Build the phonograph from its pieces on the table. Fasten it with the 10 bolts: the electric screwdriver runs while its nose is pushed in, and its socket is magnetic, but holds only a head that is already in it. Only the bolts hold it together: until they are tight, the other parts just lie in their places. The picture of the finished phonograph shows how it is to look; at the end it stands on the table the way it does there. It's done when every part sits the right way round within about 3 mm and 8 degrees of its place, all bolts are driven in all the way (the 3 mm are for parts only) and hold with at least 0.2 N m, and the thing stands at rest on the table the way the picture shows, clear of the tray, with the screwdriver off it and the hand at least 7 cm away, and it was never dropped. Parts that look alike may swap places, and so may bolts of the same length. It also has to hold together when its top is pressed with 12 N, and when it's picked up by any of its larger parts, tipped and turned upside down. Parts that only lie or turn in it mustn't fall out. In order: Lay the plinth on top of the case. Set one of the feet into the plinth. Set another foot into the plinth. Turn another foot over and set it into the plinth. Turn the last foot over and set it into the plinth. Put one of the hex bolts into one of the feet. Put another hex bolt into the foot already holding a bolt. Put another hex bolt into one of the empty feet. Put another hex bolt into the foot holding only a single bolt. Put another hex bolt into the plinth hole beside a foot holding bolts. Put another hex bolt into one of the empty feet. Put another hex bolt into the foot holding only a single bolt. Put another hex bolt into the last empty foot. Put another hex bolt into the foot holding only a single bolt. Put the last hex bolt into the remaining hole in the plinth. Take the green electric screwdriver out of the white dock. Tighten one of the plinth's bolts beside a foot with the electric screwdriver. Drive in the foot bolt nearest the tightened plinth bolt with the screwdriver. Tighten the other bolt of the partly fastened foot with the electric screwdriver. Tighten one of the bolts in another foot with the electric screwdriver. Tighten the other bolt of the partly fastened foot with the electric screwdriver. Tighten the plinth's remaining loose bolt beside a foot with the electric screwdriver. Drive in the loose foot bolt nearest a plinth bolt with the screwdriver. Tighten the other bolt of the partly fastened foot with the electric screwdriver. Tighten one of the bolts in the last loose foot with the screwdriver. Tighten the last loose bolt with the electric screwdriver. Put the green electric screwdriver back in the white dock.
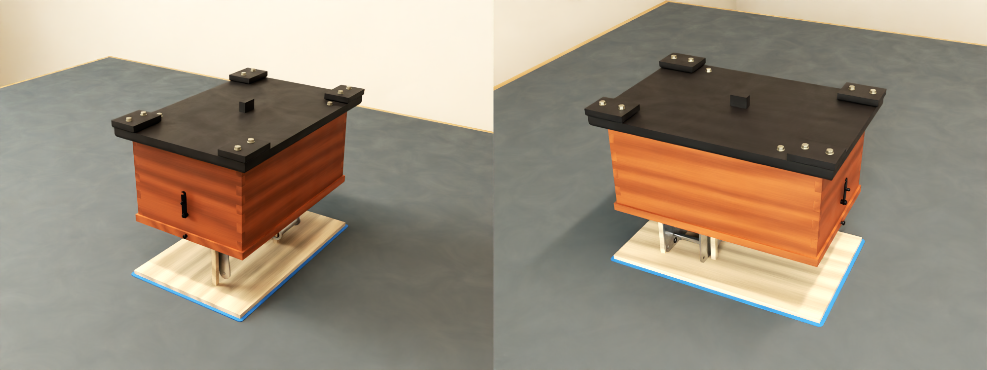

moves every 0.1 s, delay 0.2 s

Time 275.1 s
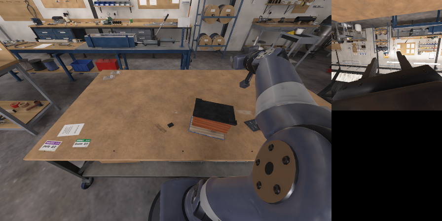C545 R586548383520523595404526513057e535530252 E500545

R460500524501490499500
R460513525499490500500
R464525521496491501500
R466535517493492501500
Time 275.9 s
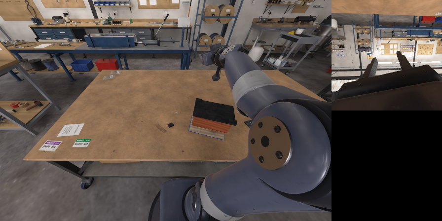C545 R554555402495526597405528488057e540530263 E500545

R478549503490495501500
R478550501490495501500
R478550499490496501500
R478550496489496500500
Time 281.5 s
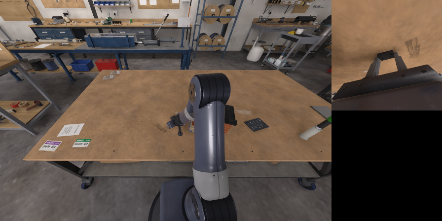C545 R512675382473584546414500449042e532550316 E500545

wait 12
R501498499
R501496499
R498492500500499501500
R493488500500496501500
R486484499500492502500
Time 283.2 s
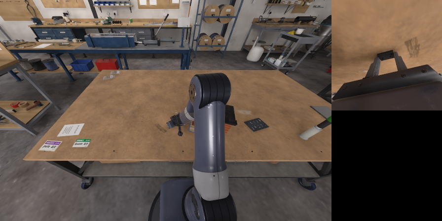C545 R512675381473584546414500449041e533550316 E500545

R479480499500488502500
R471480496498482501500
R464483491496477500500
R463486486495474498500
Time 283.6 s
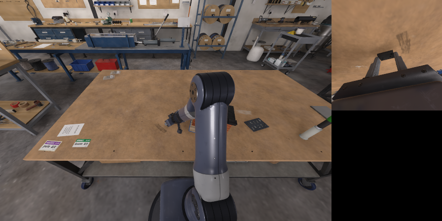C545 R506668382466584542420498440042e532547312 E500545

R468491483494473495500
R476495481492474492500
R486498480492475489500
R494500481492476485500
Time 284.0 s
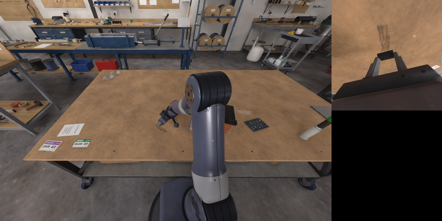C545 R491662376457588521449495414041e528546310 E500545

R501503485493479482500
R507505490494481479500
R512505494495483478500
R516504500497484476500
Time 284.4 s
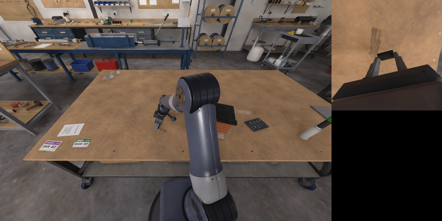C545 R487663368475597497480491402041e522548311 E500545

R517504505499486474500
R517503510501487474500
R516503515502488473500
R514502519504489473500
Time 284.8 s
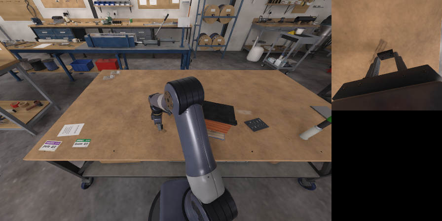C545 R493665368513599489501489401041e513553315 E500545

R511502522507488473500
R507502523509488475500
R502503524510489475500
R498505523510489477500
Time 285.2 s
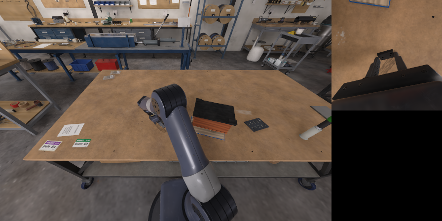C545 R499666376553585500514491401041e503563319 E500545

R494507520510489480500
R493508515509491485500
R494509511506494490500
R496509507504496494500
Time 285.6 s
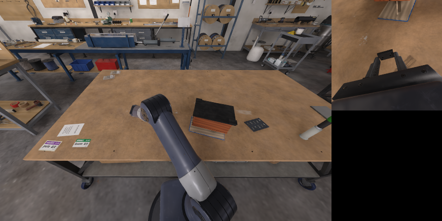C545 R499668386577561521528497404041e492576323 E500545

R498507503
R500504500
R501501499500499500500
hold
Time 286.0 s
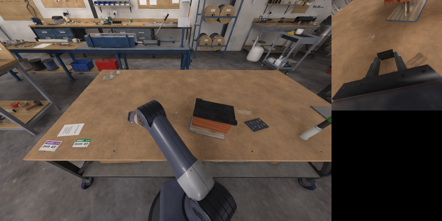C545 R497672390581551529534500406041e488584324 E500545

hold
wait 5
R500500499
R500501499
R500502498
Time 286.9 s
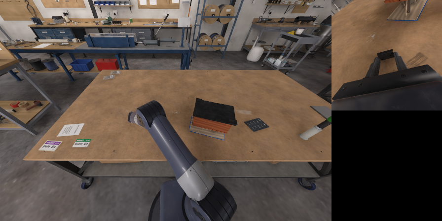C545 R497672390581550530535500406041e487584324 E500545

R500503498
R500503499
R500503499
R500502499
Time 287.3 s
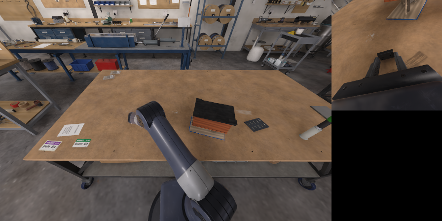C545 R496673390581550530535500406041e487585324 E500545

R501499499
hold
hold
hold
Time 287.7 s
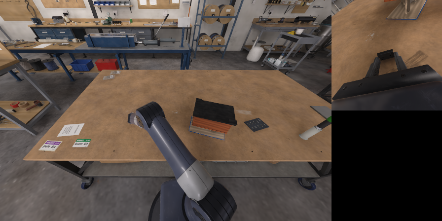C545 R496674390581550530535500406041e487585325 E500545

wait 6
R501499500500500500515
hold
hold
hold
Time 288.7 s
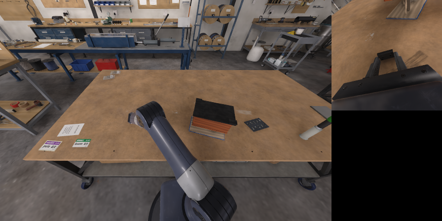C545 R496674390581550530535500406043e487585324 E500545

hold
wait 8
R501499499500500501500
R501498499499501503500
R501497499498501506500
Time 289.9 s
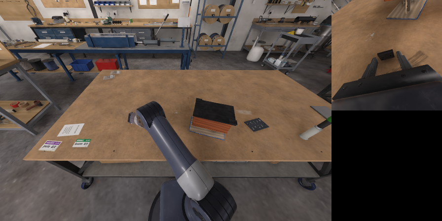C545 R496674390581551530535500406056e487585324 E500545

R503497500495500510500
R505495500493500515500
R505494501491501521500
R503494500490501524500
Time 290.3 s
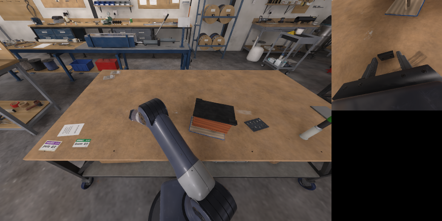C545 R497673390575561526534499406056e490581324 E500545

R502496500490501525500
R502496500490501527500
R501498500490500527500
R500498500490500527500
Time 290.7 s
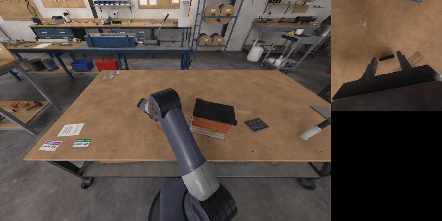C545 R498671390548587515533498406056e501569324 E500545

R500499499490501526500
R501499499490501526500
R500499499490500526500
R500500500490500527500
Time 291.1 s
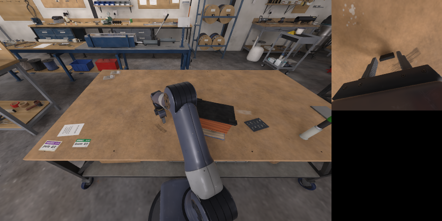C545 R498671390509600501534498406056e514563325 E500545

R500500500490501527500
R501500500490501526500
R502500500490500526500
R504500500491500525500
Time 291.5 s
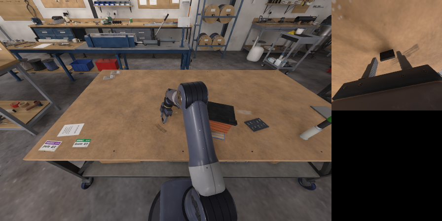C545 R497671391470594487534498406056e526565330 E500545

R505499501493500521500
R505499501495500517500
R504500501497500511500
R503501500498500507500
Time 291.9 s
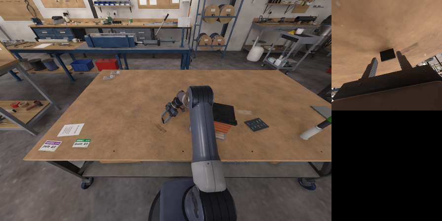C545 R499671391440577477535499406056e536573337 E500545

R502500500
hold
hold
hold
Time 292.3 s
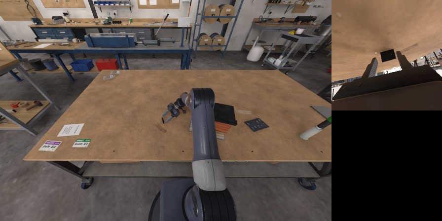C545 R500671392433570475535500406056e539578339 E500545

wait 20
R500498499
R500496499
R500492499499501499500
R500489499498502498500
R500489498496504496500
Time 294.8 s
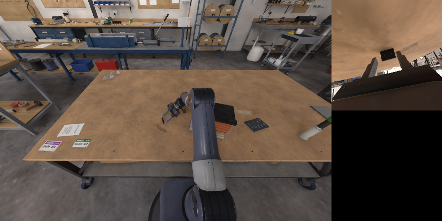C545 R500670392434571475535500406056e539577339 E500545

R499489496494506493500
R497492494492509489500
R496497493490513485489
R496499494489516482500
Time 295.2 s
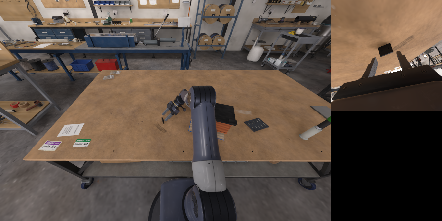C545 R499665391438574475527490404056e538573337 E500545

R497501494489518481500
R498501495490519482500
R497501495492520482500
R497499496494521482500
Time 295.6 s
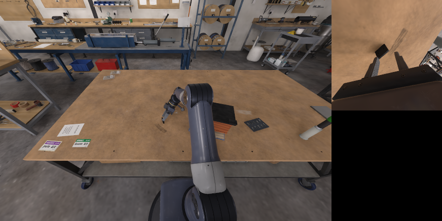C545 R498666389453585475497470405045e533569334 E500545

R498498497495522482500
R498497498497522483500
R498496499499523483500
R498495499501524484500
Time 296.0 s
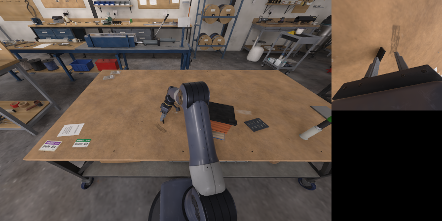C545 R496666388470593479458467415045e527565330 E500545

R497494501502524485500
R497493501504524487500
R496493502505524488500
R496496502505521491500
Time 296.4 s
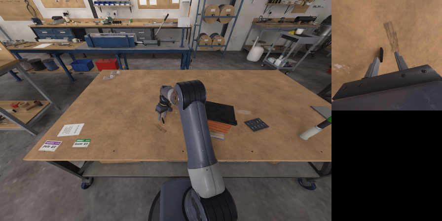C545 R495664388487598488424483437045e522561326 E500545

R497500502505517493500
R498504502505513495500
R499506501503508498500
R500507500501503499500
